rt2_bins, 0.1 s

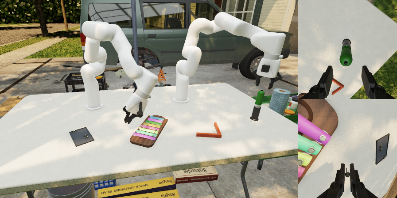R 419 -104 843, 7 -50 -86, 13 -85 50, 11. L 424 694 999, 0 0 -100, 87 50 0, 60. Camera 1308 -144 1360, -90 16 -41, 17 99 0

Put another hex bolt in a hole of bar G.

0 128 138 128 133 137 140 255 128 128 128 128 128 128 84
